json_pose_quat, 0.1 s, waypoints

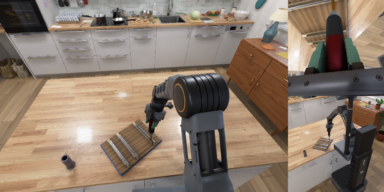R 477 88 207, -16 21 -97, -80 -61 0, 35. Base. Camera 23 161 829, 73 -5 -68, -7 -100 0
{"arm": {"position": [0.477, 0.088, 0.207], "rotation": [0.059, -0.888, 0.440, 0.117], "gripper": 0.035}, "base": [0.000, 0.000, 0.000]}

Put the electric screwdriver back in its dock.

{"arm": {"position": [0.477, 0.088, 0.213], "rotation": [0.059, -0.889, 0.440, 0.116], "gripper": 0.000}}
